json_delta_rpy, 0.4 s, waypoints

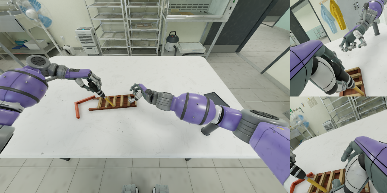R 519 92 901, 2 88 -48, 100 -2 0, 29, tips 16 17 107, 16 78 107, 6 43 74, -10 40 66. L 529 261 942, -5 -40 -92, -34 87 -36, 22, tips 15 -25 125, 24 -62 125, 6 -61 125, -10 -43 56. Base. Head 0 50. Camera 164 0 1308, 64 0 -77, 0 -100 0

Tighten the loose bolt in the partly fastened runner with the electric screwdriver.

{"right": {"position": {"x": 0.1, "y": -0.1, "z": 0.0}, "thumb": {"thumb_x": 0.2, "thumb_y": -0.1, "thumb_z": 0.1}, "index": {"index_x": -0.1, "index_y": -0.1, "index_z": 0.4}, "middle": {"middle_x": 0.0, "middle_y": 0.3, "middle_z": -0.3}, "ring": {"ring_x": 0.0, "ring_y": 0.3, "ring_z": -0.2}}, "left": {"position": {"x": 0.0, "y": -0.2, "z": -0.2}, "grip": 0.07, "thumb": {"thumb_x": 1.4, "thumb_y": -22.1, "thumb_z": -6.3}, "index": {"index_x": -1.7, "index_y": 9.5, "index_z": -3.2}, "middle": {"middle_x": -0.9, "middle_y": 11.1, "middle_z": -4.4}, "ring": {"ring_x": 0.0, "ring_y": -0.1, "ring_z": 0.0}}}
